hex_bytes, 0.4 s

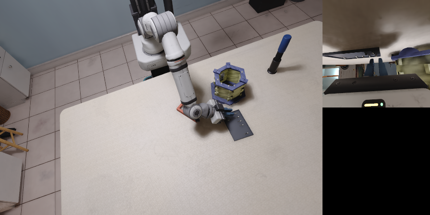R 191 904 481, 83 53 17, -20 1 98, 13. Base. Camera 937, -15 85 51, 98 17 0

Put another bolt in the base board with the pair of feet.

7F07F886B7887FA820E21800800800
